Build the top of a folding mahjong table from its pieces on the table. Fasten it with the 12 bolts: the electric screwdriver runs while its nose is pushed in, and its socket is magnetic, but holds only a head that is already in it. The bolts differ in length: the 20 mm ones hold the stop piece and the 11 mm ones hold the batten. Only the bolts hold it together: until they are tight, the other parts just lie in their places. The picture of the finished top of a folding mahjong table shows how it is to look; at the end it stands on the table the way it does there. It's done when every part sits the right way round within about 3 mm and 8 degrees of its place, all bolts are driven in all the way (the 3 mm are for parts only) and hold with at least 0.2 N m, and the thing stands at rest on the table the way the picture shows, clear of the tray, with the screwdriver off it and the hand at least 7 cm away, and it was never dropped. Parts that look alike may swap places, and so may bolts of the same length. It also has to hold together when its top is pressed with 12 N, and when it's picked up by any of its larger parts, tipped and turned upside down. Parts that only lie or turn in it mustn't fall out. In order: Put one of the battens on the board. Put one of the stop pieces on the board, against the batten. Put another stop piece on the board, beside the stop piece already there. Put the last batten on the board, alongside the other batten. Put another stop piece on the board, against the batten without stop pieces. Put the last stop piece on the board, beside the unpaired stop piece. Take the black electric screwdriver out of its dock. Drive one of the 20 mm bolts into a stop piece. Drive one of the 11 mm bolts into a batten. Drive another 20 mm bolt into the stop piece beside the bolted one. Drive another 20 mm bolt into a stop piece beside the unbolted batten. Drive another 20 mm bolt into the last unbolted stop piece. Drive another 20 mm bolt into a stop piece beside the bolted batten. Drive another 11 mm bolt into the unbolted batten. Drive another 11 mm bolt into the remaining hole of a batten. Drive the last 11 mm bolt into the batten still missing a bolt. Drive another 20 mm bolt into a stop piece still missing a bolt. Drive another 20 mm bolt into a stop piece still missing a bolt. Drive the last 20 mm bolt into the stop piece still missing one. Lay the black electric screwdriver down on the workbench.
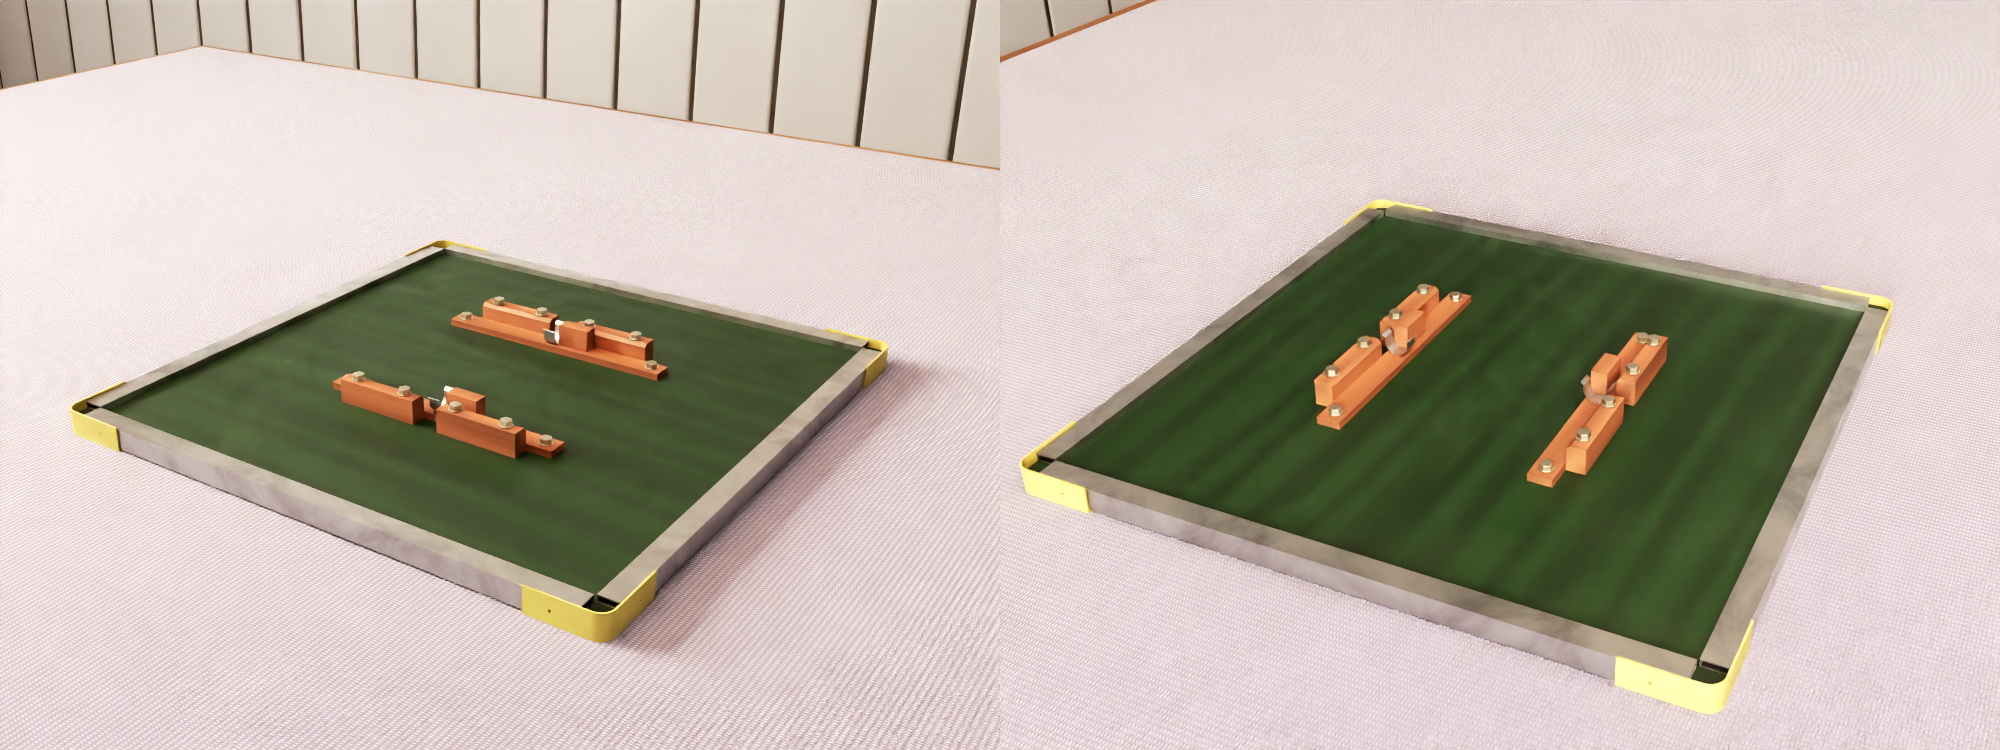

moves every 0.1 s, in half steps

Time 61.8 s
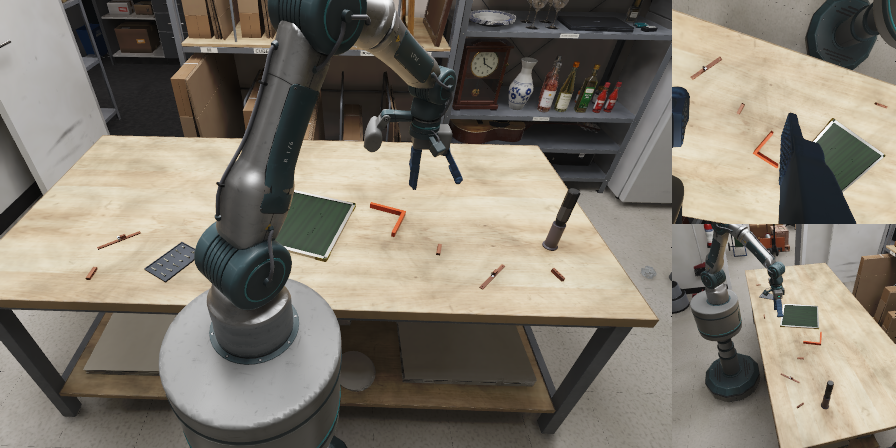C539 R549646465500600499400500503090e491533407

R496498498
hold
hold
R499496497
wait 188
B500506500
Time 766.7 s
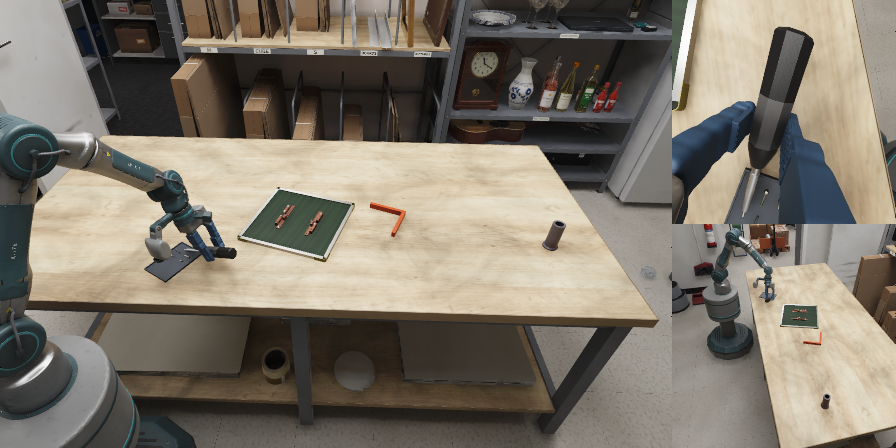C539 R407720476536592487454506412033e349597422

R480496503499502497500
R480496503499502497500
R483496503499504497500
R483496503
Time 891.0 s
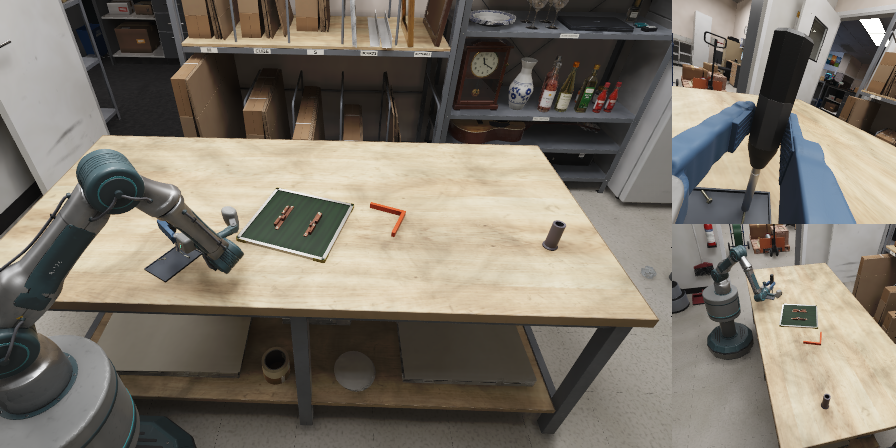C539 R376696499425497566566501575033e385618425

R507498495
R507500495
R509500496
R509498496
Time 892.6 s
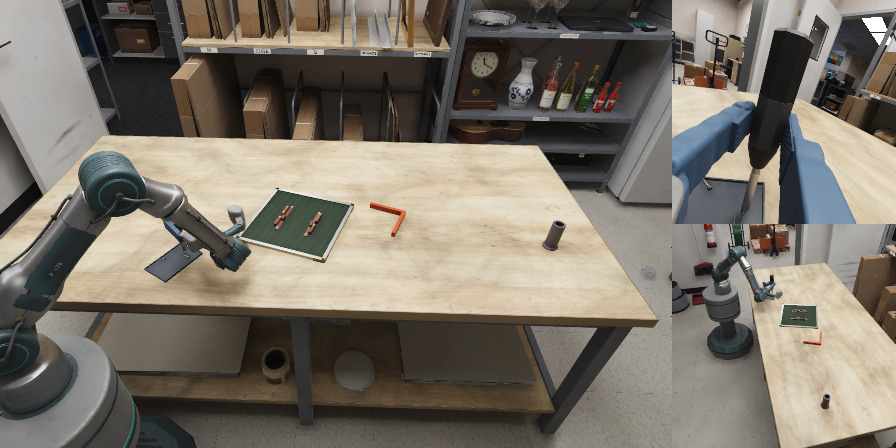C539 R381694498424499565565500576033e386617423

R499484497
hold
hold
hold
hold
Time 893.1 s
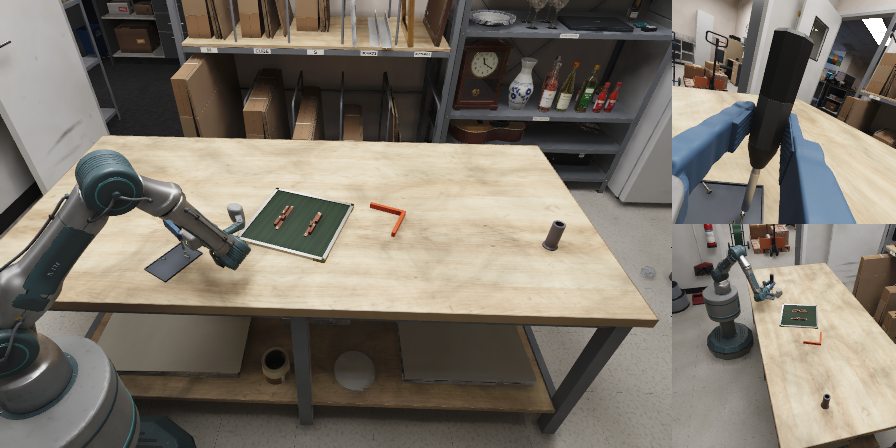C539 R381693498424498565565500576033e385617423

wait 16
R496496500
R491492504496498495500
R485490512489498490500
R473494522480498481500
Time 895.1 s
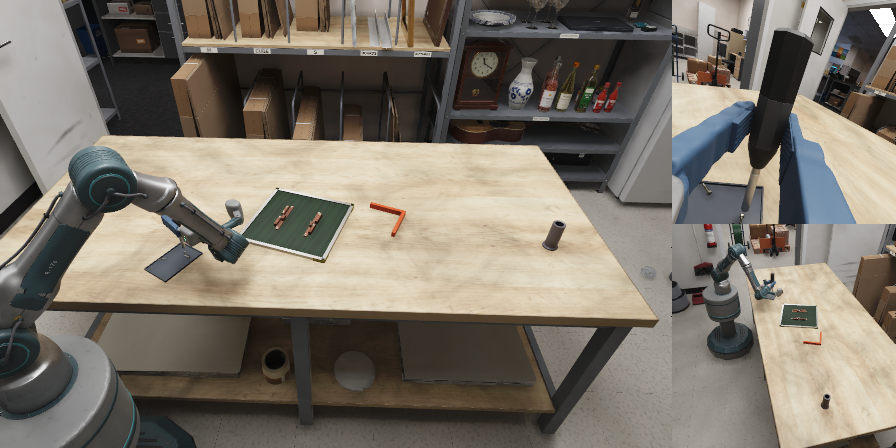C539 R379692500423506564564501577033e383615422

R462504530473496475500
R453510539465494468500
R449516543463492463500
R447522542462492460500
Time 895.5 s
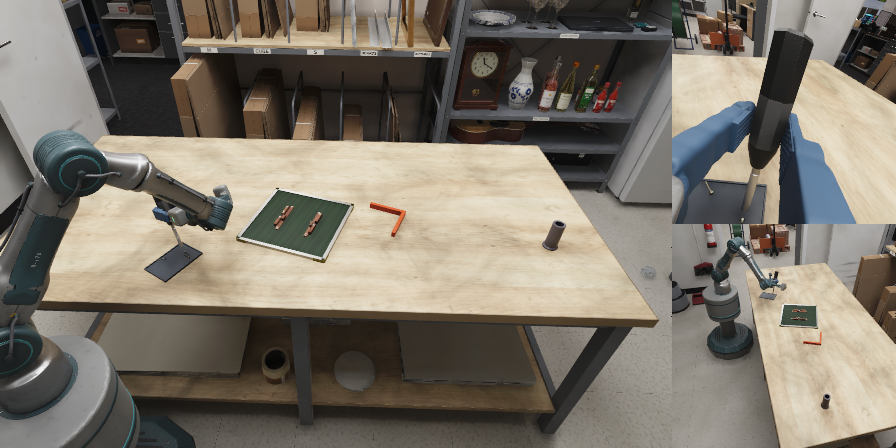C539 R369696508426539554561506579033e370606423

R447528538460492459500
R449532534460492459500
R453536530463492459500
R459542524464490461500
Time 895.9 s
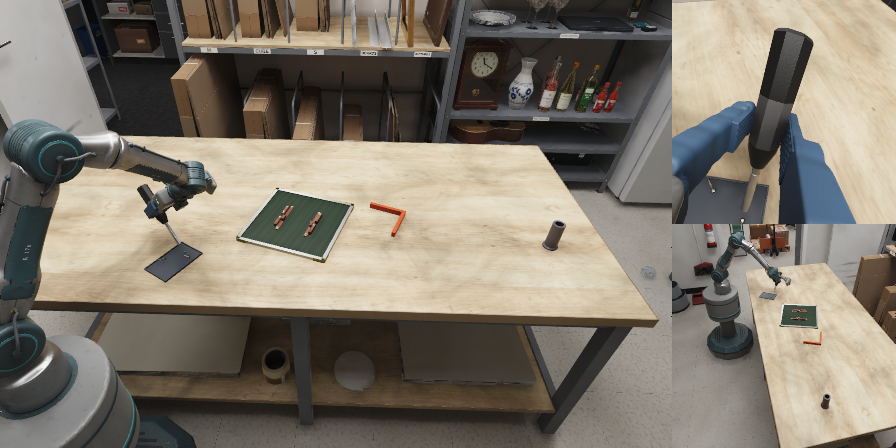C539 R359704516440573534558511581033e357602427

R465546516467490463500
R472542510472490468500
R478534504478492473500
R485528499483494480500
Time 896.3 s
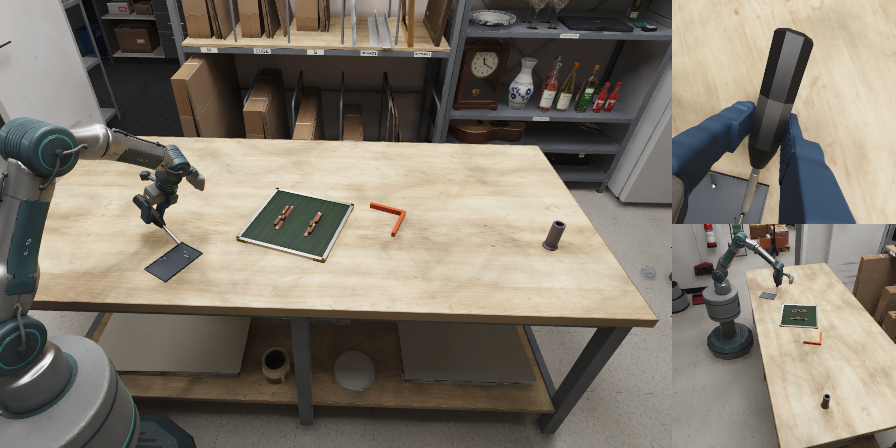C539 R354714518457589514555514582033e350604434

R491524495488496487500
R498518495
R503510495
hold
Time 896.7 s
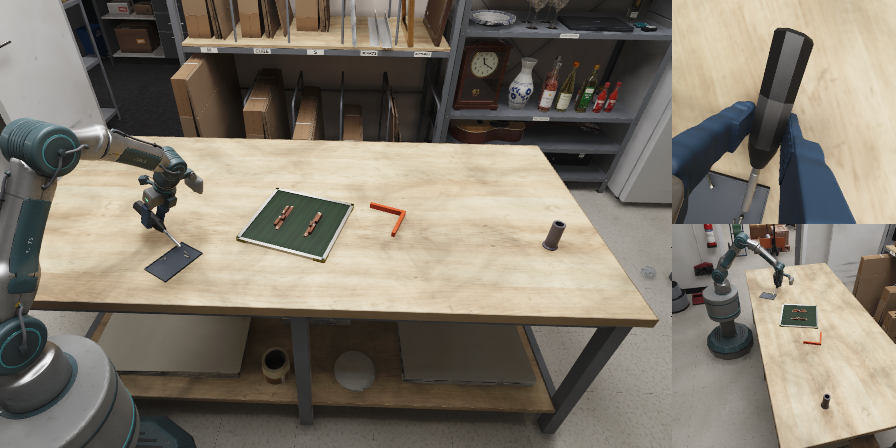C539 R354718517460591510555515582033e349606437

hold
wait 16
R500498496
R504500493
R507500490
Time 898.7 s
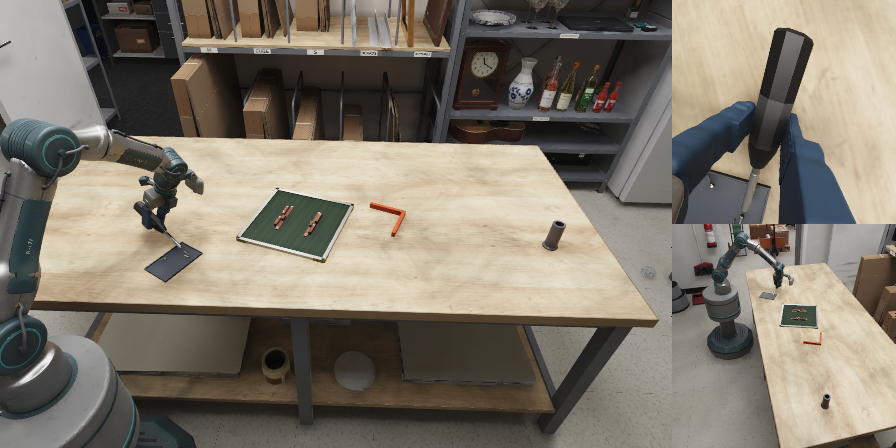C539 R354718517460591510555515582033e349606437

R507500490
R507502490
R507502490
R508502488
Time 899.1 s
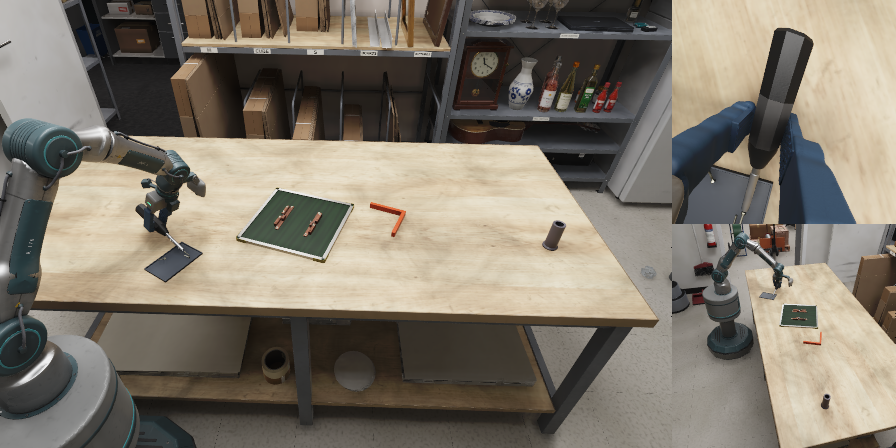C539 R356720515460591510555515582033e350606437

R508500488
R507500490
hold
hold
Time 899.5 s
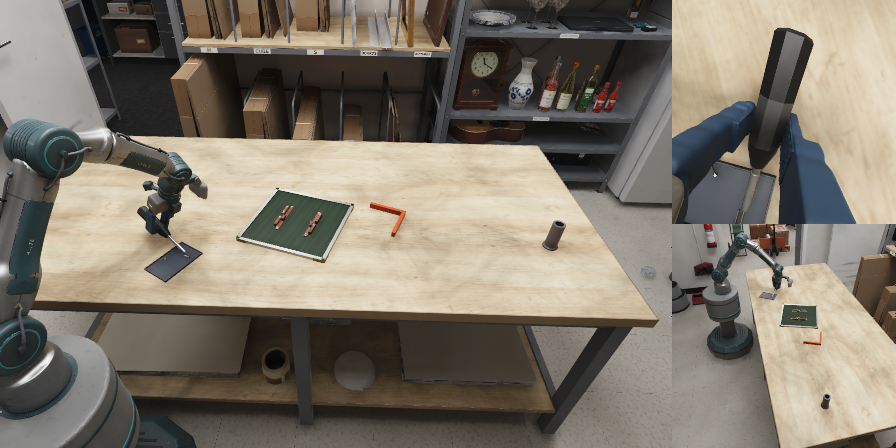C539 R358720513460591510555515582033e351606436

hold
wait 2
R500498496
R503498490502496501500
R503498486502494501500
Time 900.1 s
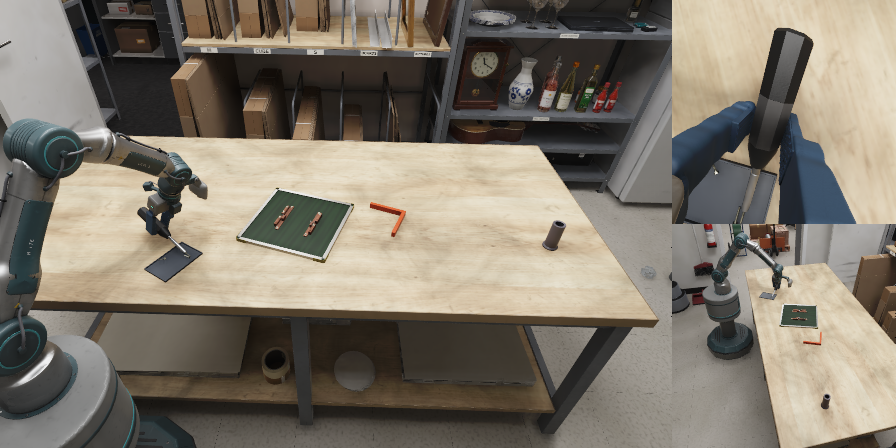C539 R358721512461591509553515583033e351606436

R506498485
R505498487501496503500
R505496487501494503500
R502498487
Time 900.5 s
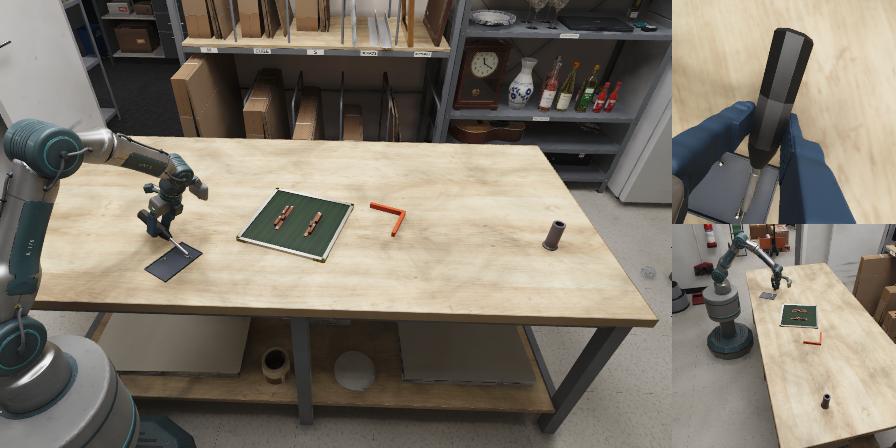C539 R359721510460591507551515585033e352605435

R505498487502496501500
R505498489
R506496492
R505494496508502497500
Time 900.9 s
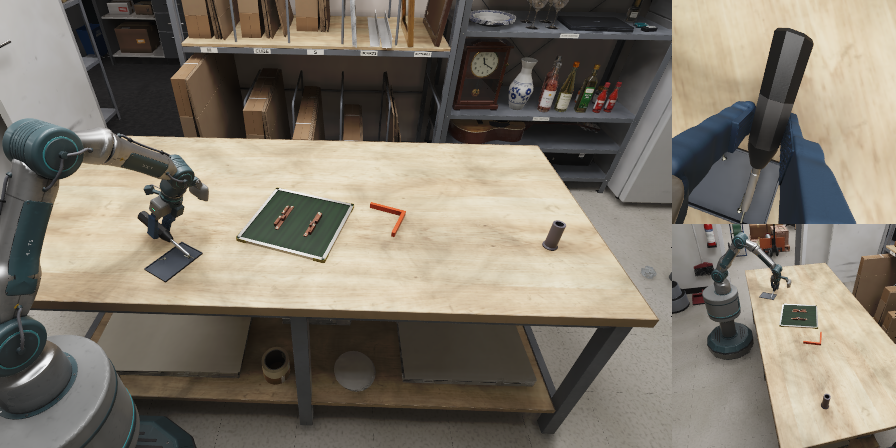C539 R360721508460592507550514586033e352605435

R504494497519508489500
R505494498526512484500
R504492500529514483500
R503494499522512489500
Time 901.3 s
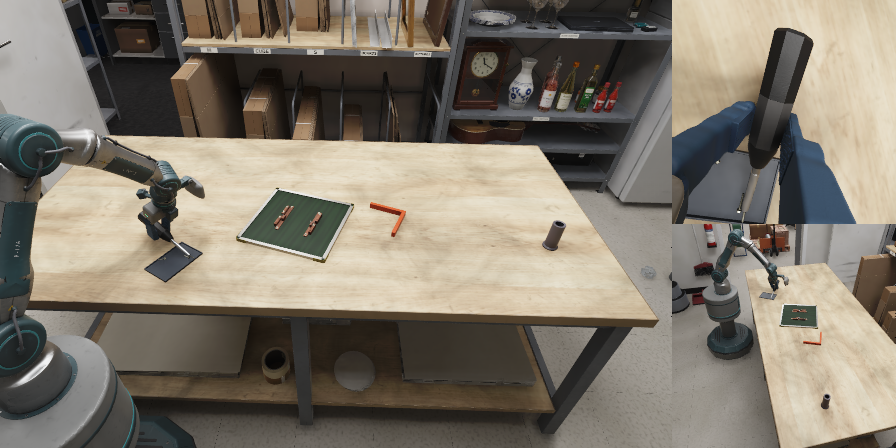C539 R361720509472592527557493582033e348599427

hold
hold
hold
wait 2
R501496498
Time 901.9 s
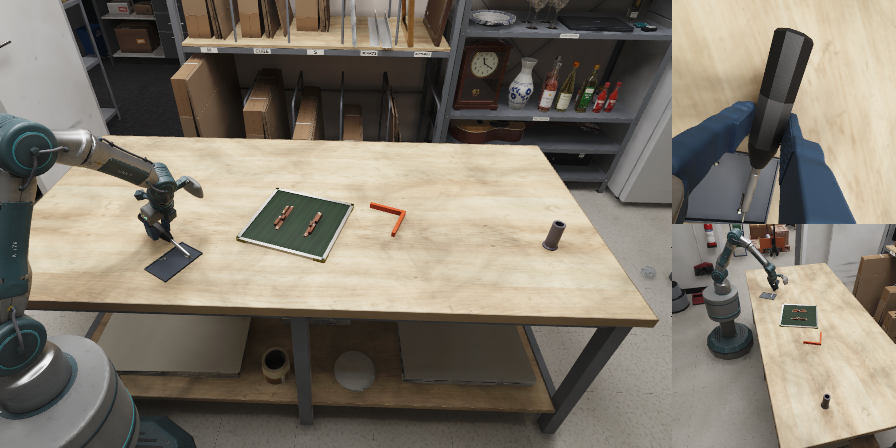C539 R361720509474592529558491581033e347598425

R502492496
R502490496
R500490496
R499492497
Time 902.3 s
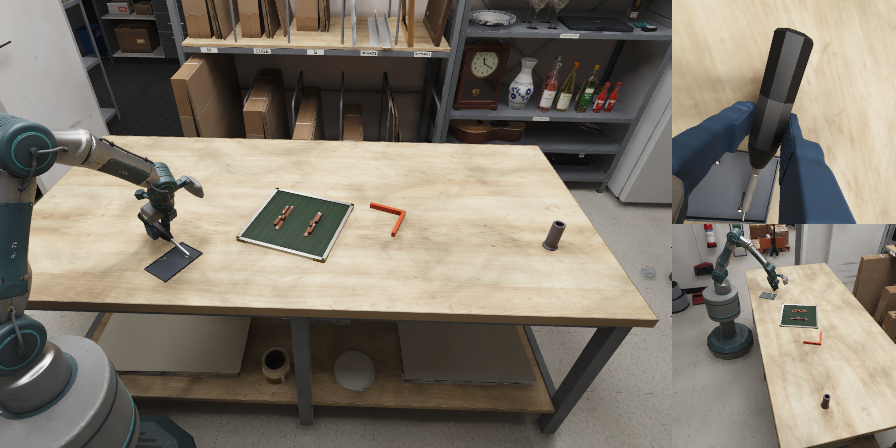C539 R362719509473592529558491581033e347597424

R496492500
R490486506
R486480511
R484478519
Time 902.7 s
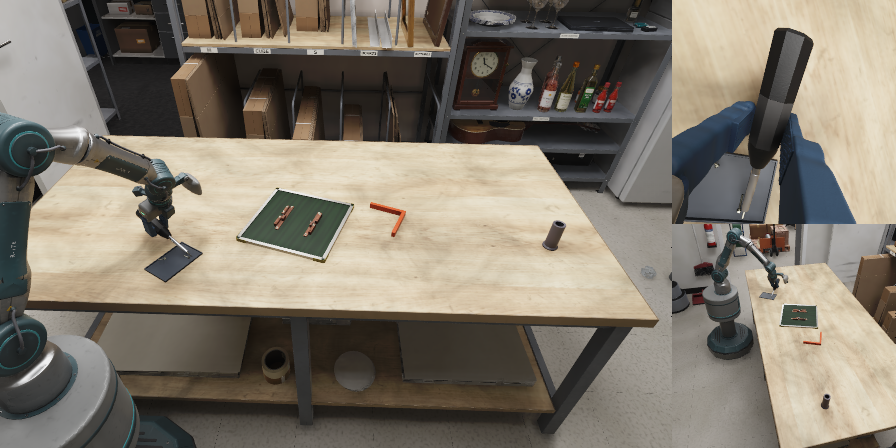C539 R360716510473592529558491581033e346597424

R485478526
R486482522
R493490510
hold
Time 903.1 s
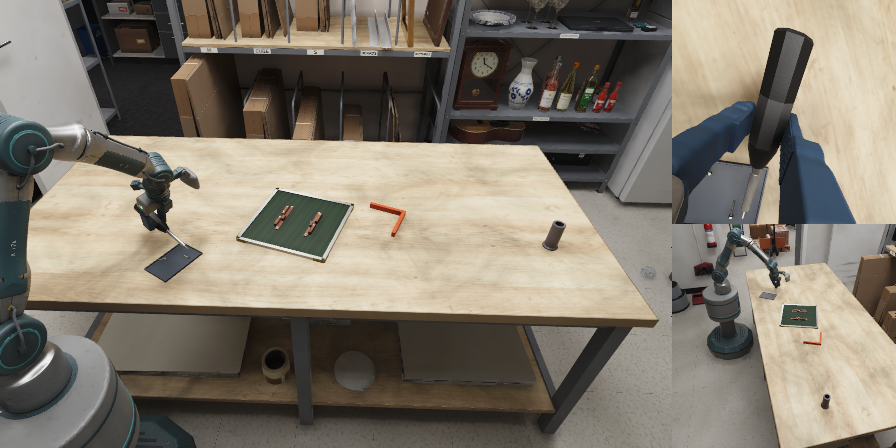C539 R358714514473592529558491581033e345597425

hold
hold
hold
hold
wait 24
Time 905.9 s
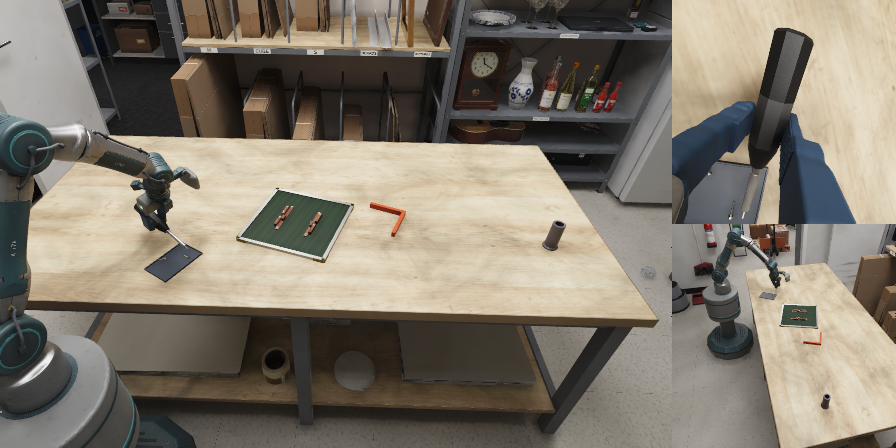C539 R358714514473592529558491581033e345597425

hold
hold
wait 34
R499490497
R502478501
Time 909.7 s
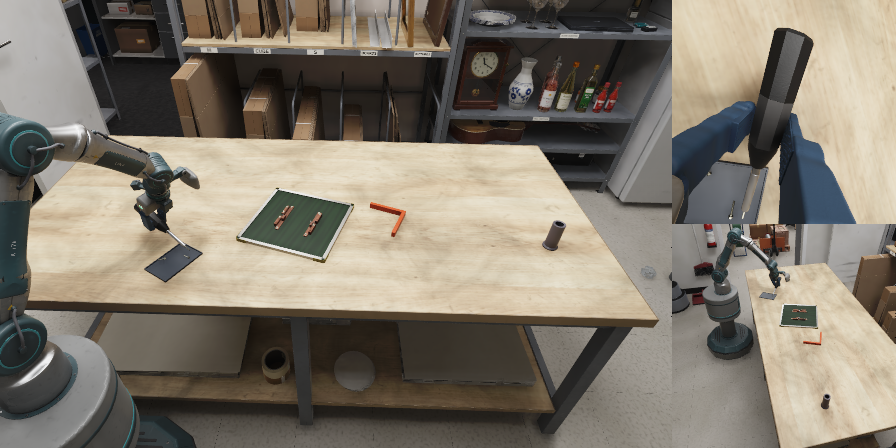C539 R358714514473592529558491581033e345597425

R509464505503502504500
R526456511508506511500
R545454517513512518500
R561452522517516524500
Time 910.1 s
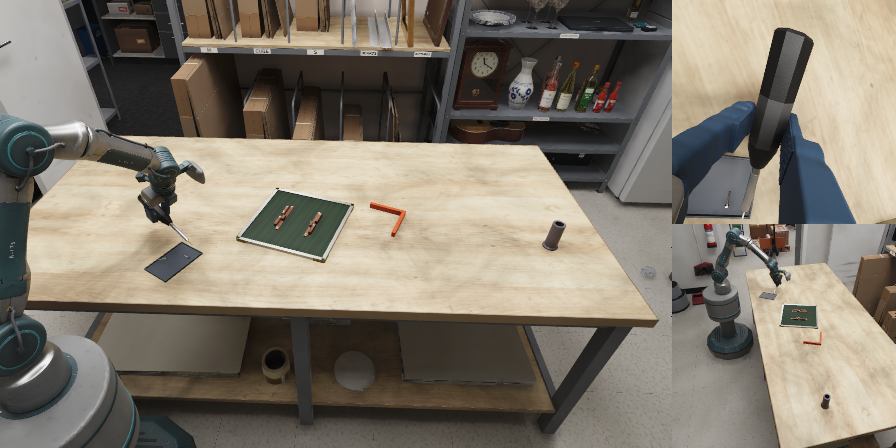C539 R363707517468588535562491578033e347597423

R569454524519516525500
R578454527521516524500
R585456528522516523500
R589458528520518522500
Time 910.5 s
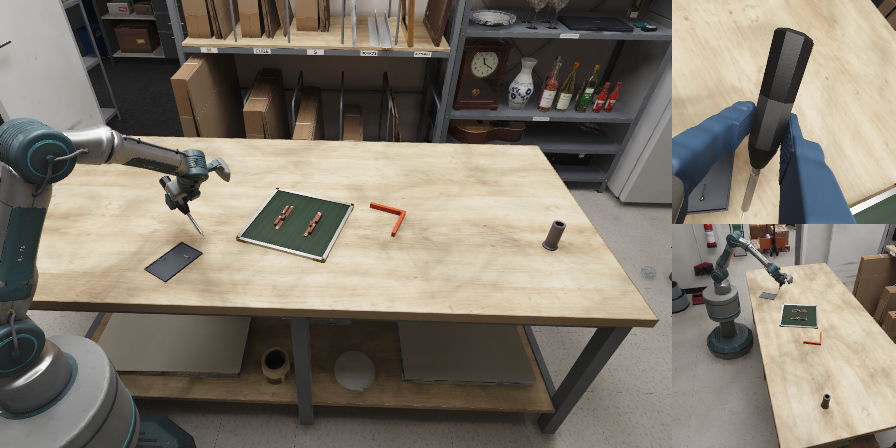C539 R379698523458575551572493569033e358600423

R590462526520518522500
R592464522521516520500
R593466521522516518500
R594466519523518516500
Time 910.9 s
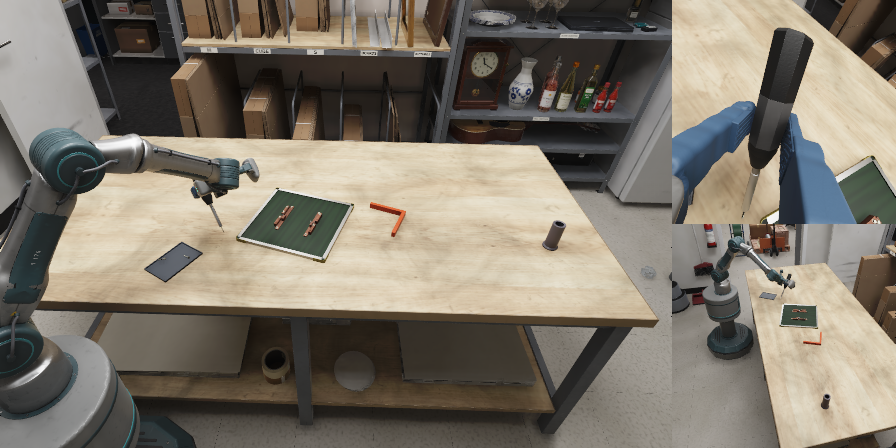C539 R399691528455560566581496559033e370607425

R594470519525518517500
R596472518525516517500
R597474516525518517500
R597474512526518515500
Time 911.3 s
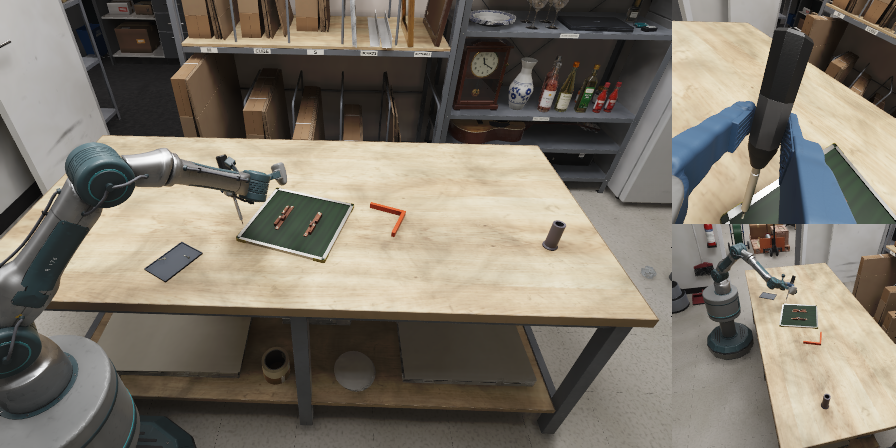C539 R420686532458542580588497548033e382616426

R594474505528520515500
R588478500528520515500
R579480495528520515500
R569484493529518513500
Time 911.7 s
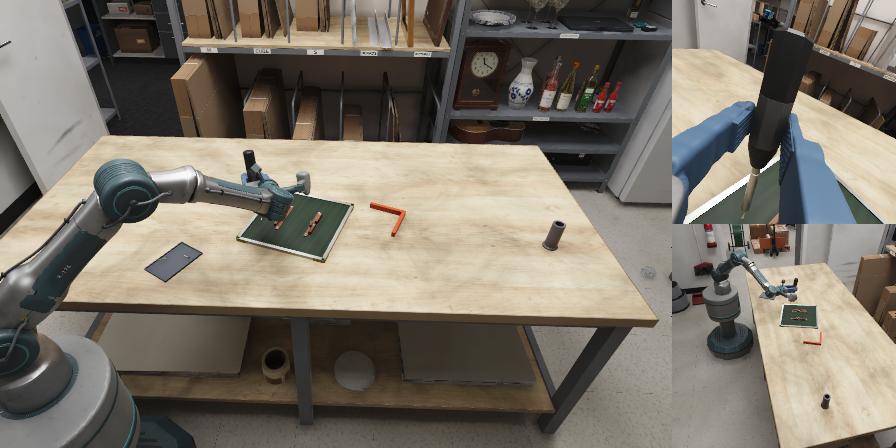C539 R437682533465523591593498537033e391624425

R559488490529518510500
R550492490525516508500
R539496489519514507500
R530504493513508505500
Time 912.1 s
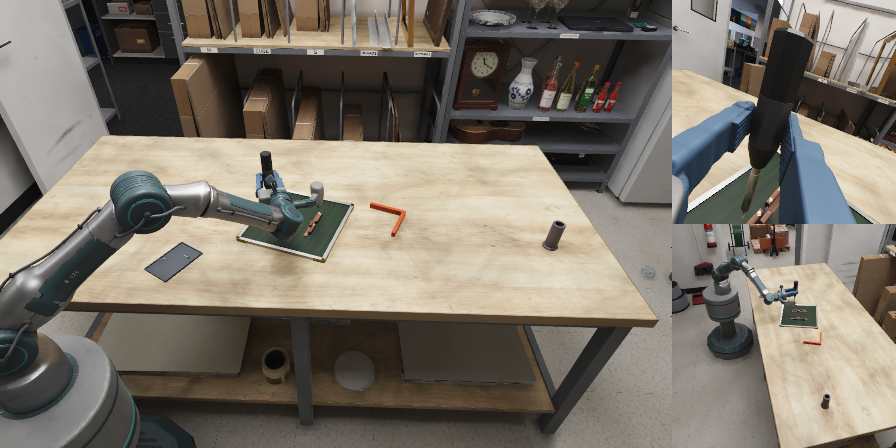C539 R451681531476502597597500524033e397630424

R519512498507504504500
R509514500504502502500
R501510498
R496502498
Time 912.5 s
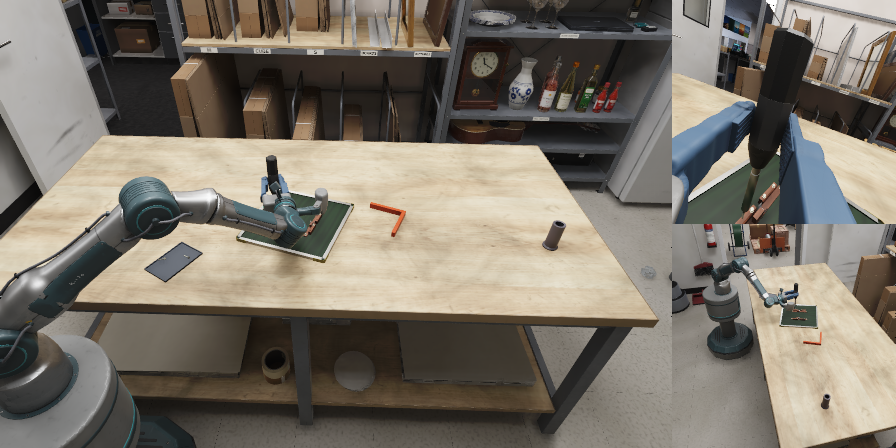C539 R454684531478498598598500522033e399634425

hold
hold
hold
hold
hold
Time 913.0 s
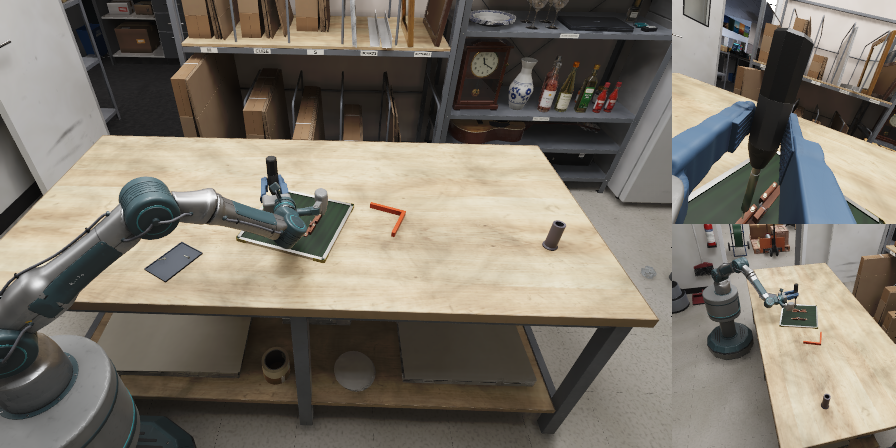C539 R453684532478498598598500522033e399634425

hold
hold
hold
hold
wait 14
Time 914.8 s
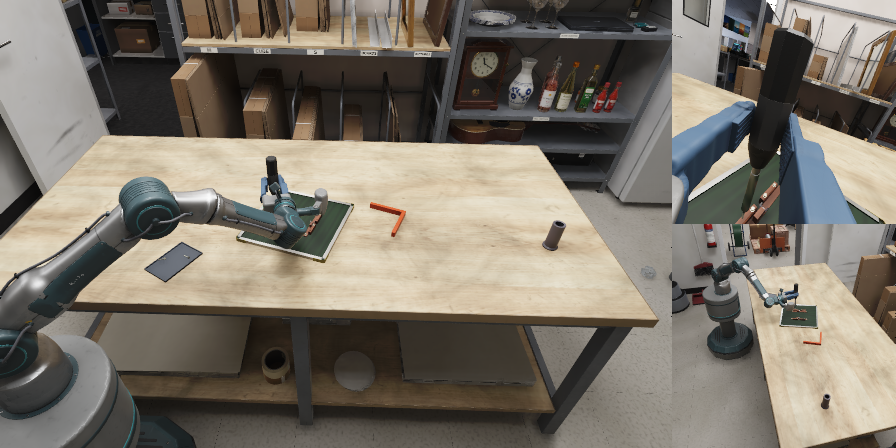C539 R453684532478498598598500522033e399634425

hold
hold
hold
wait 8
R496498495
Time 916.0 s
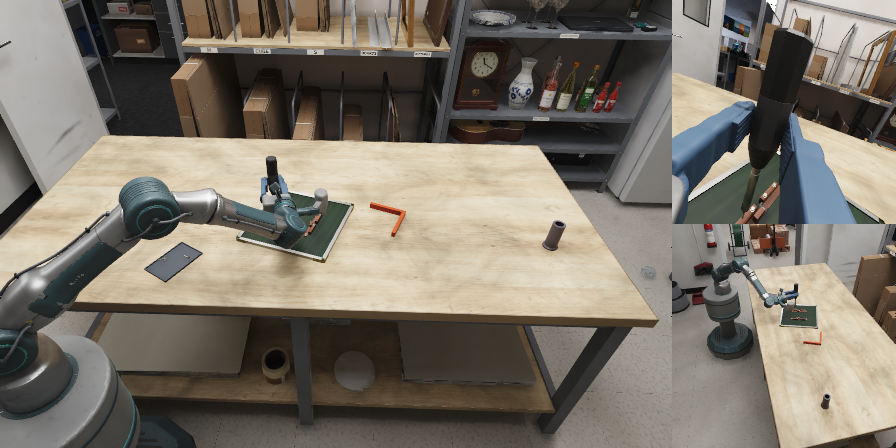C539 R453684532478498598598500522033e399634425

R495502493
R493504492
R495504493
R496502495
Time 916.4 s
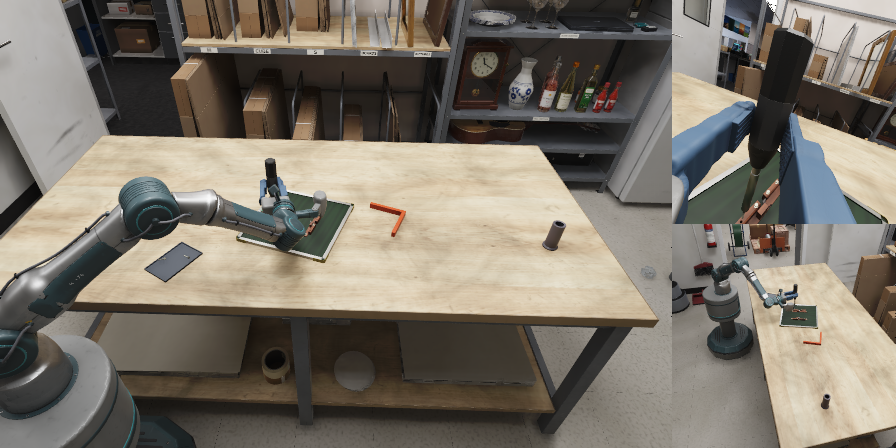C539 R453686531478498598598500522033e399634425

hold
hold
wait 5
R498498499
R499500497
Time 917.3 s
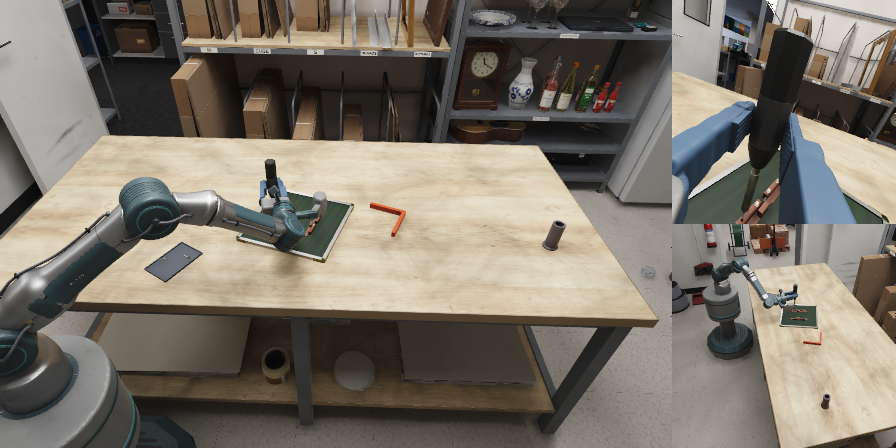C539 R452687530478498598598500522033e399635425

hold
R497498496
R496498498
R498500499
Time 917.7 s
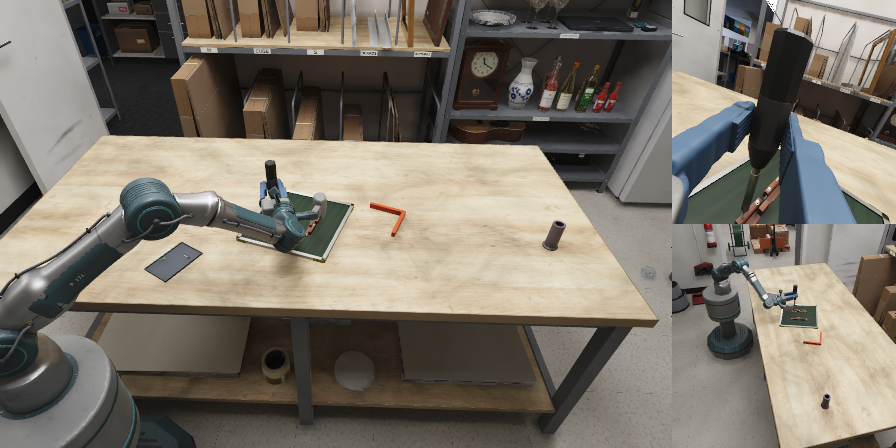C539 R452687530478498598598500522033e400635425

R498500499
hold
hold
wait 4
R499496497
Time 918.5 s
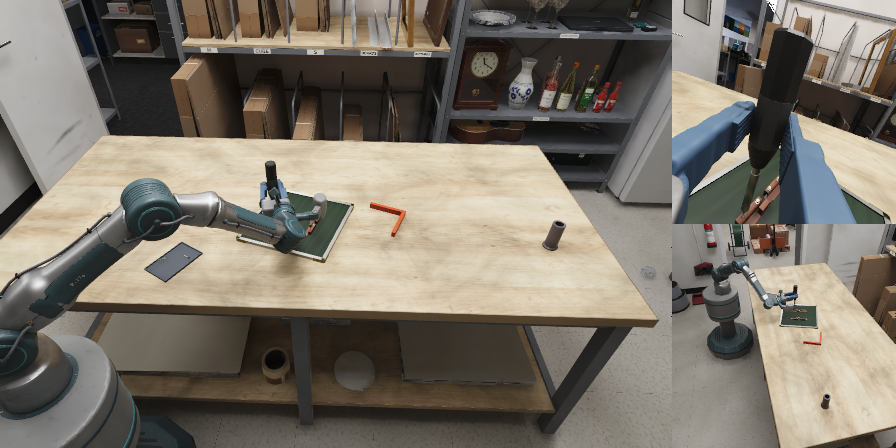C539 R453688530478498598598500522033e400635425

R499500497
R499504497
R496504498
R496504498
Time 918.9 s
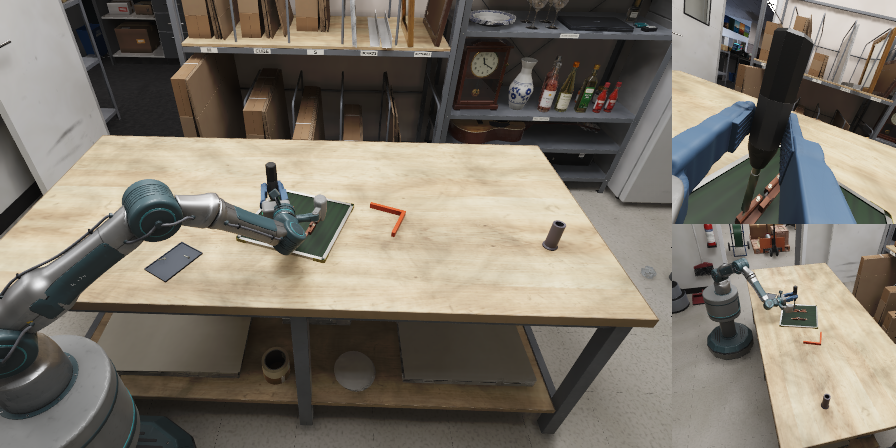C539 R453690530478498598598501522033e400636426

R496502498
R498504499
hold
R498500499
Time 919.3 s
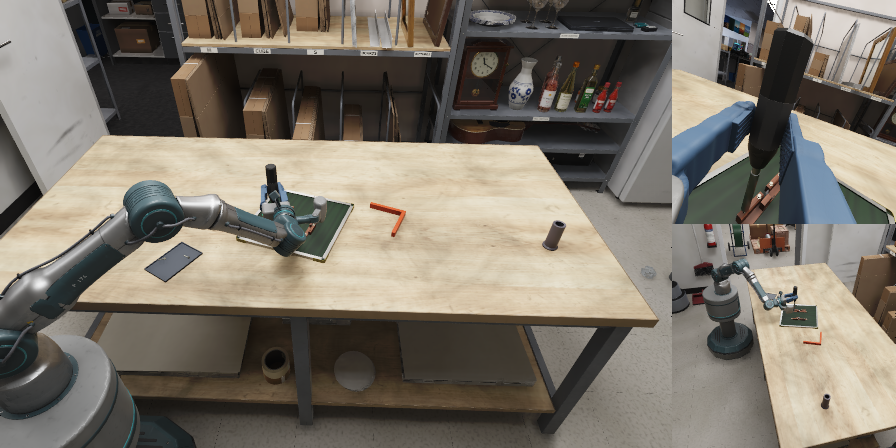C539 R453691530478498598598501522033e401637426

R499504497
R499506497
R501506498
R499506497
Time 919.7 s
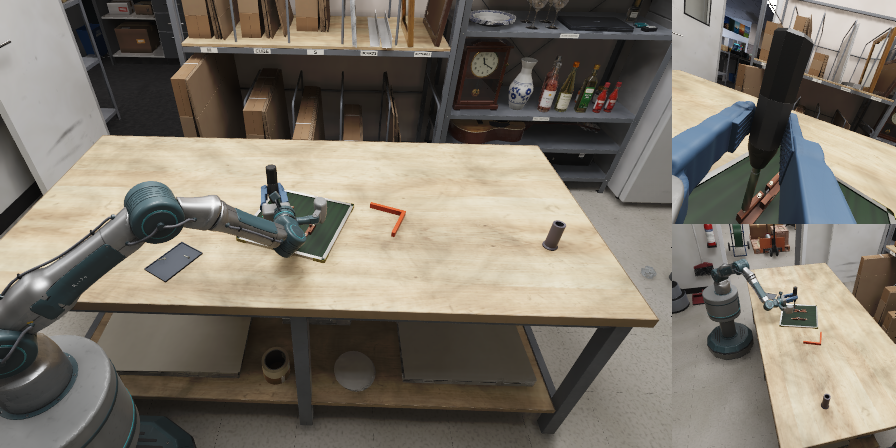C539 R453692530478498598598501522033e401638426

hold
R498506499
hold
R498504499
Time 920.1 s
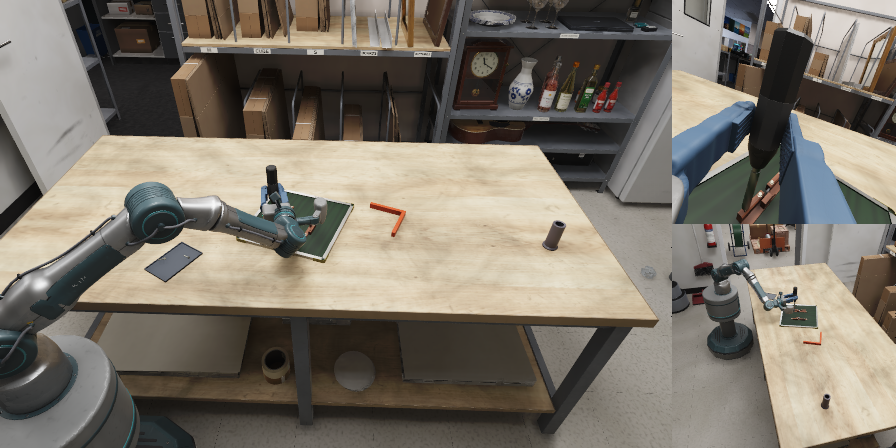C539 R453692530478498598598501522033e401638426

hold
hold
hold
hold
